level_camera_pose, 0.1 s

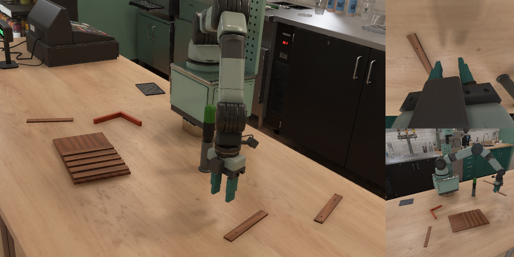R 120 669 1066, 0 100 1, -71 -1 70, 41. Camera 736, 2 41 91, 100 -6 0
R530667517500600501429499570041

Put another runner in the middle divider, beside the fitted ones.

R540668509500600500427500568041
